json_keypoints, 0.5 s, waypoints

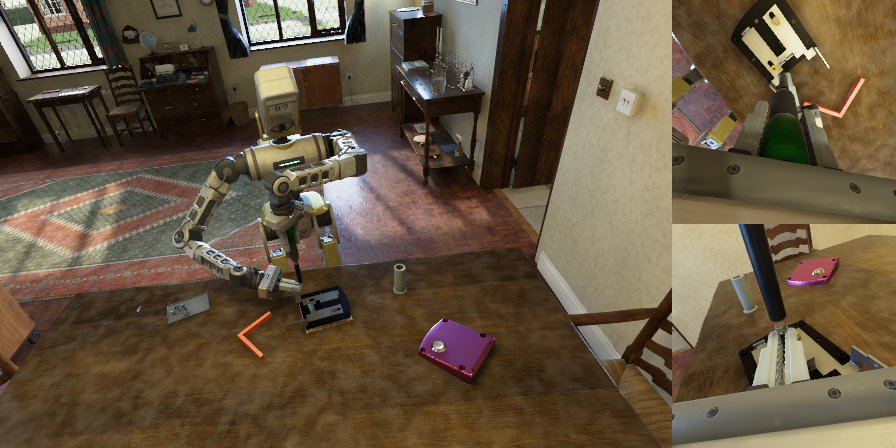R 451 -88 118, 44 88 -19, 89 -45 0, 5. L 458 -80 305, 0 1 -100, 57 -82 -1, 35. Base. Camera 1386 -146 987, -80 18 -57, 29 95 -11
{"right": {"points": [397.7, -193.4, 140.8, 439.6, -82.6, 118.2, 461.8, -93.8, 118.1]}, "left": {"points": [457.3, -81.2, 424.8, 473.3, -102.0, 304.5, 442.1, -57.1, 305.1]}, "base": [0.0, 0.0, 0.000]}

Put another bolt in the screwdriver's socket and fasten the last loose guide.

{"right": {"points": [398.5, -192.8, 144.6, 442.5, -83.0, 122.3, 460.3, -92.0, 122.2]}, "left": {"points": [456.7, -79.7, 425.6, 463.2, -87.7, 305.6, 451.4, -71.0, 305.6]}, "base": [-0.2, 0.1, 0.000]}
